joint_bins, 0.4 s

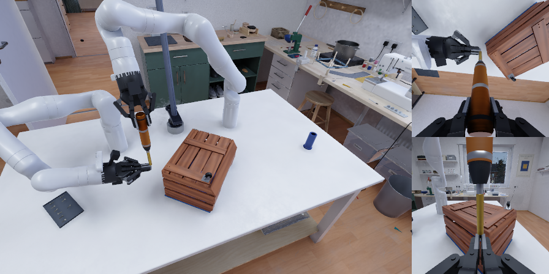R joints -66 75 -59 112 -21 51 127, 420 -222 182, 0 99 -15, 100 0 0, 2. L joints 66 43 -10 35 35 97 105, 419 -198 398, 48 7 -88, -14 99 0, 31. Camera 1016 -216 807, -71 29 -64, 36 93 3

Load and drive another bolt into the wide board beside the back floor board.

128 128 128 128 128 128 128 51 129 130 128 120 128 133 132 3
